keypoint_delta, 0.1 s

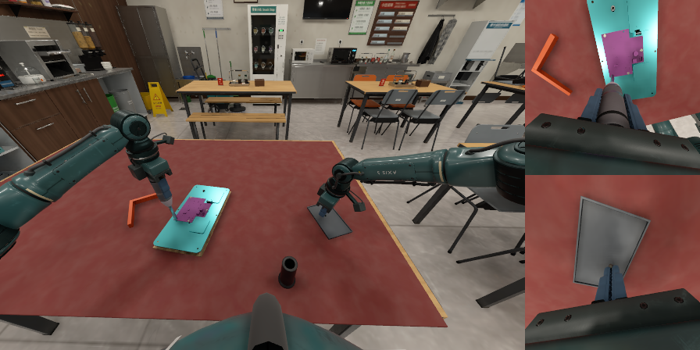R 222 503 423, -8 99 10, -68 1 -73, 2. L -306 367 393, 0 100 0, 84 0 -55, 36. Base. Camera 532, 0 61 79, 100 0 0

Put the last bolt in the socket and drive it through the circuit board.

R490485499505500496513501500 L500495500470501520530500480 B500500500
